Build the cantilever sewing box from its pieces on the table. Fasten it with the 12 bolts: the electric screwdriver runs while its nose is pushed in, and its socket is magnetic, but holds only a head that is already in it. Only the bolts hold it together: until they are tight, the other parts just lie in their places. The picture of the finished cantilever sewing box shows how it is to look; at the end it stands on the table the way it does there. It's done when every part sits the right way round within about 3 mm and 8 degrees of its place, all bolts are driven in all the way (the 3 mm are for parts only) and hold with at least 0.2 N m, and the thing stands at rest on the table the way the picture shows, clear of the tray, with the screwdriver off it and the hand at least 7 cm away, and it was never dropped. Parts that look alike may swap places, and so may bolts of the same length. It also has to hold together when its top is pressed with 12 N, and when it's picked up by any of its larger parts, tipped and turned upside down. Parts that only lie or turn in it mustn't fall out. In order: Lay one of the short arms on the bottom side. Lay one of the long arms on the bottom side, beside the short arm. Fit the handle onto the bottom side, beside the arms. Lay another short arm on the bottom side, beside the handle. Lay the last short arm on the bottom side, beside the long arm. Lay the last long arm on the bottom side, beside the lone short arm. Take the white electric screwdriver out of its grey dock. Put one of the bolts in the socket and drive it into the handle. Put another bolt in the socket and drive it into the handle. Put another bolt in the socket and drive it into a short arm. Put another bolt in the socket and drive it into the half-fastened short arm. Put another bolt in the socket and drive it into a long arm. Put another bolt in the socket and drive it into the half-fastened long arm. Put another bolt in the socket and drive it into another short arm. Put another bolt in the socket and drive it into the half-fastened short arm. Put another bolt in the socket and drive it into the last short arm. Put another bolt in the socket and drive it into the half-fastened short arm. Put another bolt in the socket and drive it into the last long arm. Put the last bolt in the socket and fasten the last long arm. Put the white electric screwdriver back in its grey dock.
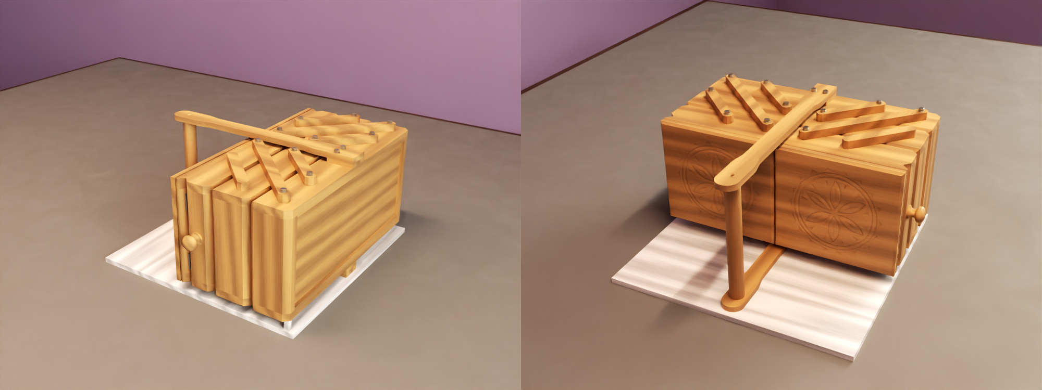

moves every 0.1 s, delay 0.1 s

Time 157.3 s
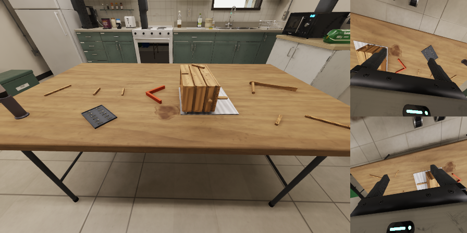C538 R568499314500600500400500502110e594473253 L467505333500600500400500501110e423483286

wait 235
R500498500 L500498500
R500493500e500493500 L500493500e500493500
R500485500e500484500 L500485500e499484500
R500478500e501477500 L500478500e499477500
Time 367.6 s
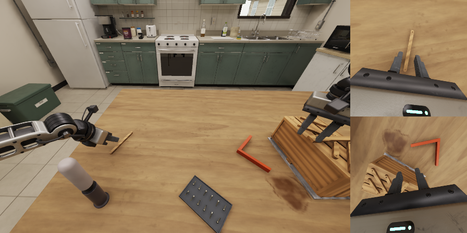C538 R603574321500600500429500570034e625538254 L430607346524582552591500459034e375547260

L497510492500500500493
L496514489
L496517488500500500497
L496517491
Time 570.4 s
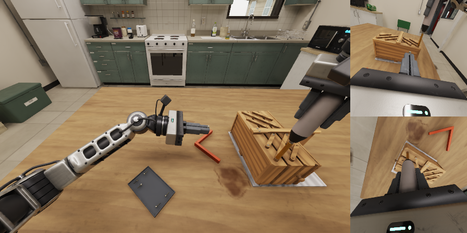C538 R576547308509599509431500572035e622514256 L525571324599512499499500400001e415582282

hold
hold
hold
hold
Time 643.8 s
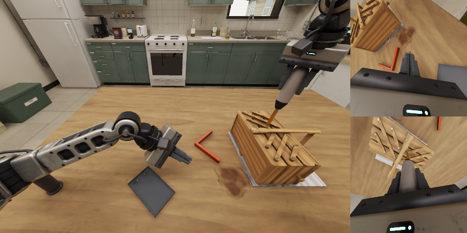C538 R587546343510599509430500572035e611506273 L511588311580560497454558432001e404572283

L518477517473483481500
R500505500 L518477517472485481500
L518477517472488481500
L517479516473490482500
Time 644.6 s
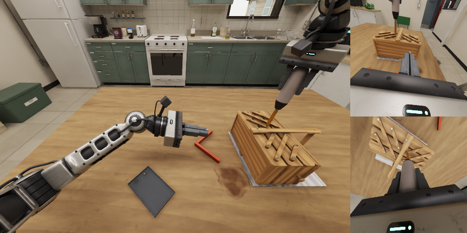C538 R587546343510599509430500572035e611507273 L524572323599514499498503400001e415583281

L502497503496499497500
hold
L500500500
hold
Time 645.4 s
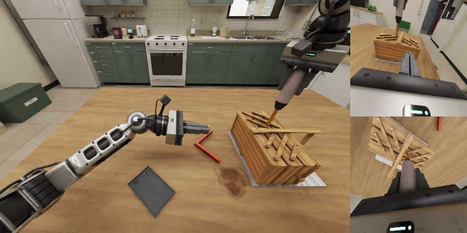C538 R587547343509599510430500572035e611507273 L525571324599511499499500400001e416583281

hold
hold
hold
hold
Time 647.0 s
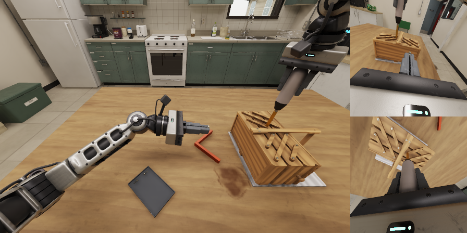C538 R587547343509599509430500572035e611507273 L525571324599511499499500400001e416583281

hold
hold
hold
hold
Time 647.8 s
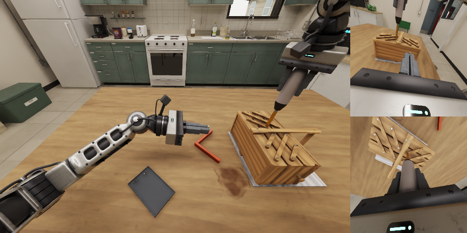C538 R587547343509599509430500572035e611507273 L525571324599511499499500400001e416583281

hold
hold
hold
hold
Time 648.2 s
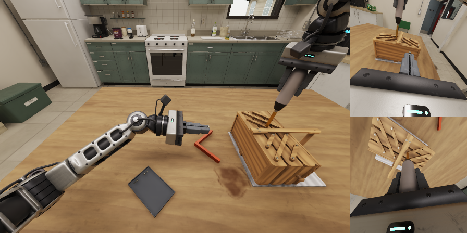C538 R587547343509599509430500572035e611507273 L525571324599511499499500400001e416583281

hold
hold
hold
hold
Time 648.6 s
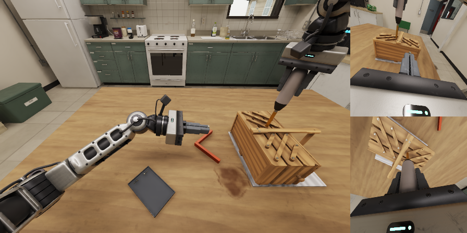C538 R587547343509599509430500572035e611507273 L525571324599511499499500400001e416583281

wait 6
R500503500
R500501500
R500498500
R500496500
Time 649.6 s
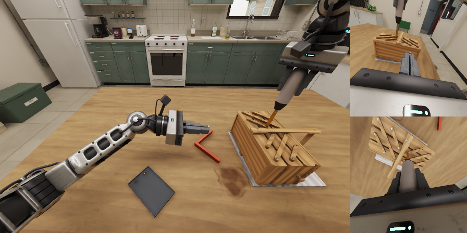C538 R587547343509599509430500572035e611507273 L525571324599511499499500400001e416583281

R499492500
R496486499
R489480497e494488501
R481479495
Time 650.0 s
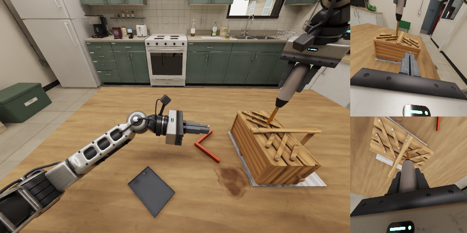C538 R585542342509599509430500572035e609504273 L524571324599512499499500400001e416583281

R473478492
R465478489
R460479488
R456484488
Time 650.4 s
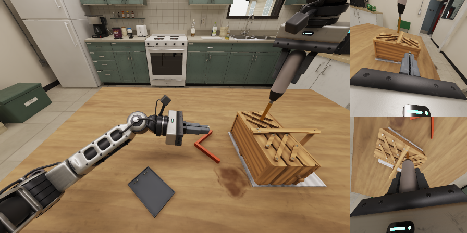C538 R571534338509599509430500572035e605499275 L525571324599511499499500400001e416583281

R454488488e481485507
R452491488
R451493487
R451494486
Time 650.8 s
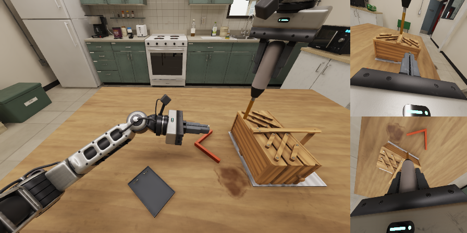C538 R551529333509599509430500572035e596493279 L525571324599511499499500400001e416583281

R453496487e476487509
R455496488
R460496489
R468497492
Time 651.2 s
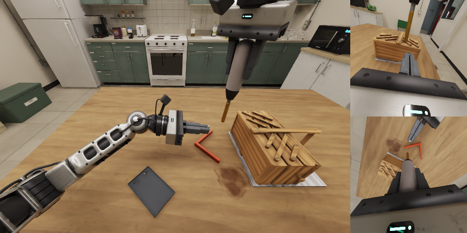C538 R532528327510599509430500572035e586488283 L525571324599511499499500400001e416583281

R478498495
R489499497
R495499499
hold
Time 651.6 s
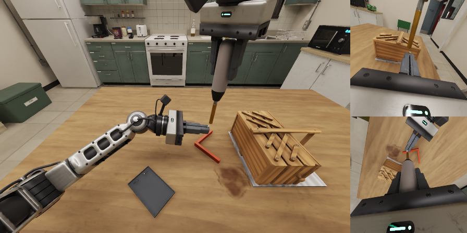C538 R526528326509599509430500572035e581487284 L525571324599512499499500400001e416583281

hold
hold
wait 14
L501499501
L502497502
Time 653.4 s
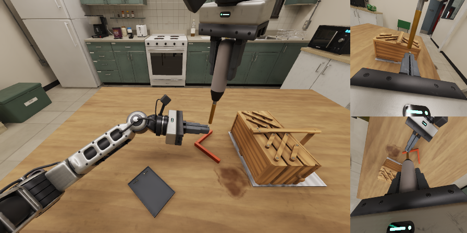C538 R526528326509599509430500572035e581487284 L525571324599511499499500400001e416583281

L502496503
L502495502
L501494501
L500494500
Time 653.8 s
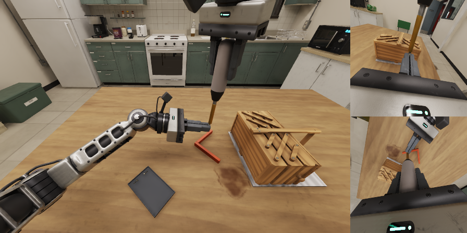C538 R526528326509599509430500572035e581487284 L525569325599512499499500400001e417582282

L500494500
L500493500
L500492500
hold
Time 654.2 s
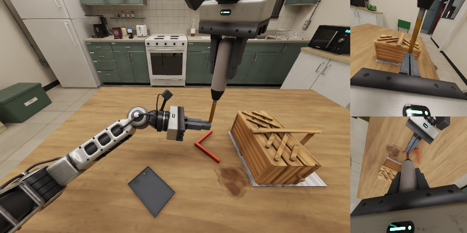C538 R526527326509599509430500572035e581487284 L525567325599513499499500400001e416581283

L500495500
hold
L500498500
L500500500
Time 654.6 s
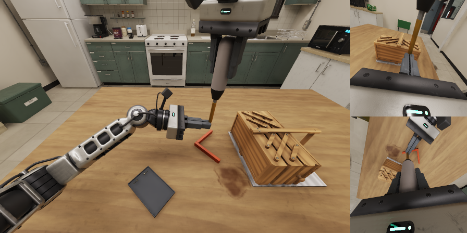C538 R526527326509599509430500572035e581487284 L525567325599512499499500400001e416581284

L500501500
hold
hold
hold
hold
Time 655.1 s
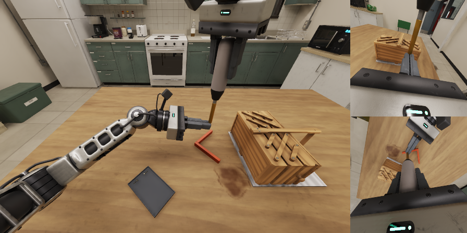C538 R526527326509599509430500572035e581487284 L525567325599512499499500400001e416581283

hold
hold
hold
L500499500
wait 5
L500499500500500499514
L500499500500500499508
hold
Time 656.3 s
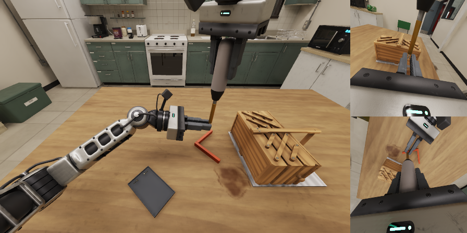C538 R526528326509599509430500572035e581487284 L526567325599511499499500400010e417581283

R500499499
hold
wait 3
L499502500
L498503500
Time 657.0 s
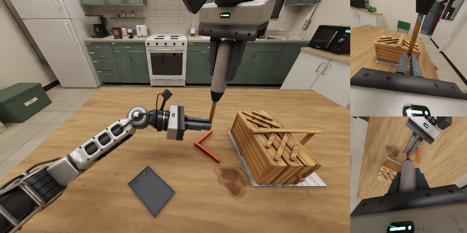C538 R526528326509599509430500572035e582487284 L525567325599511499499500400010e417582283

L496504500
R502498500 L491505500501500501500
R504498501 L485506500503501503500
R510498505 L480507499508502505500
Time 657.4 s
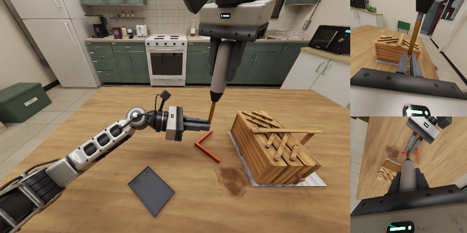C538 R526528326508599509430499572035e582488284 L523568325599512499499501400007e414582282

R515499509e506501497 L478509498513503508500
R525501514 L478514497519505512500
R533501519 L479518496525507516500
R540503522 L479521495528510518500
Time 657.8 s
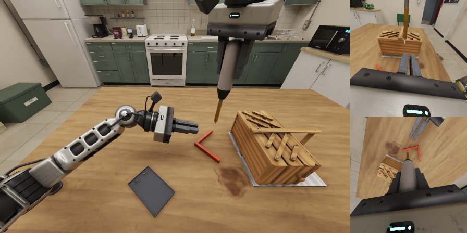C538 R534528331509599509430500572035e587490283 L514573324596526498492523403007e407577281

R543503524 L479522495529512519500
R543504524e514509497 L478523495529514519500
R543503524 L478523495528516520500
R543503524 L477522495526519520500
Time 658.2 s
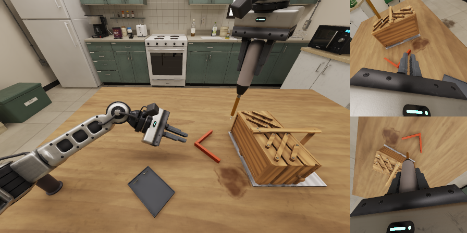C538 R552531341509599509430500572035e593494283 L504583322585553498464554424007e401571282

R542503524 L477522496525521520500
R538505522 L477522496523523520500
R532507519 L476521495522524520500
R523509514 L476521495520526520500
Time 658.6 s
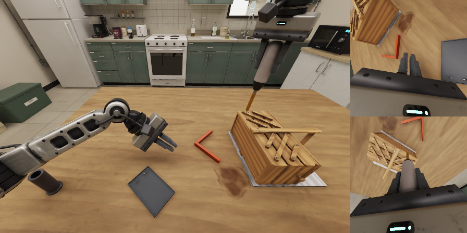C538 R569533351509599509430500572035e595498284 L495592320564576498428559463007e399565284

R515511509 L476521495518527520500
R507510504 L476520495515528520500
R503508502 L476519495513529520500
R501505500 L476519495511530520500
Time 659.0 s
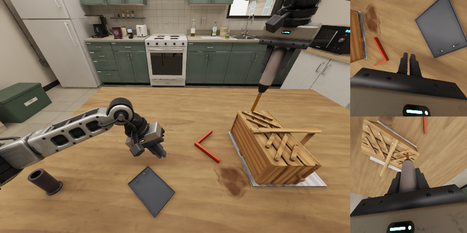C538 R575538354509599509430500572035e596501285 L484601318538592498408538510007e400561287

R500502500 L477519495509530519500
L478518496506528518500
L480518497504525516500
L485518497503519512500
